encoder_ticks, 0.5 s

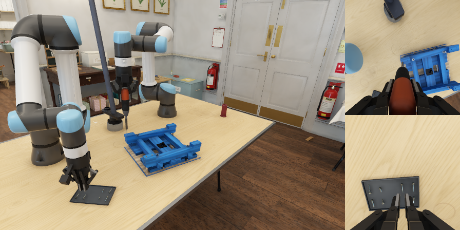R joints -23 -1 137 133 88 -147, 436 -424 62, -4 6 -100, -83 -56 1, 10. L joints 55 6 90 97 90 25, 260 -95 299, 0 0 -100, 50 87 0, 36. Camera 1106 -685 624, -62 69 -38, 73 68 4
1785,2032,3609,3558,3048,371,10,2671,2120,3077,3148,3072,2329,36

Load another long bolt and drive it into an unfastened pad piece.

1795,2045,3642,3640,3066,325,10,2671,2120,3075,3146,3072,2329,1
